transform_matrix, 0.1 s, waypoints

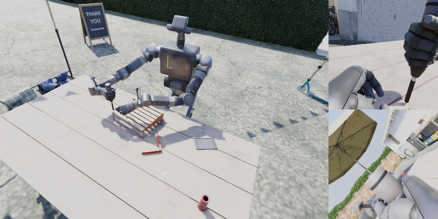R 508 -255 256, -56 82 10, 82 55 14, 0, tips 36 65 101, 20 35 72, 6 33 72, -9 29 68, -21 28 67. L 549 -227 128, -15 -71 -69, -92 35 -16, 4, tips 17 -33 106, 18 -61 108, 6 -43 74, -10 -41 66, -21 -39 59. Base. Camera 1292 431 948, -70 -29 -65, -42 90 5
right matrix: -0.060 0.825 -0.562 0.508 -0.167 0.547 0.820 -0.255 0.984 0.143 0.105 0.256; gripper: 0.000; thumb: 0.036 0.065 0.101; index: 0.020 0.035 0.072; middle: 0.006 0.033 0.072; ring: -0.009 0.029 0.068; little: -0.021 0.028 0.067
left matrix: -0.354 -0.923 -0.150 0.549 -0.615 0.351 -0.706 -0.227 0.705 -0.158 -0.692 0.128; gripper: 0.004; thumb: 0.017 -0.033 0.106; index: 0.018 -0.061 0.108; middle: 0.006 -0.043 0.074; ring: -0.010 -0.041 0.066; little: -0.021 -0.039 0.059
base: 0.000 0.000 0.000

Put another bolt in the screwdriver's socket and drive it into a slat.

right matrix: -0.062 0.827 -0.559 0.507 -0.167 0.543 0.823 -0.253 0.984 0.144 0.104 0.248; thumb: 0.033 0.069 0.100; index: 0.022 0.045 0.054; middle: 0.006 0.043 0.058; ring: -0.010 0.043 0.052; little: -0.021 0.039 0.046
left matrix: -0.354 -0.923 -0.150 0.548 -0.615 0.351 -0.706 -0.227 0.705 -0.158 -0.692 0.128; index: 0.018 -0.061 0.107; middle: 0.006 -0.044 0.074; ring: -0.010 -0.041 0.065; little: -0.022 -0.039 0.059
base: 0.000 -0.001 -0.001
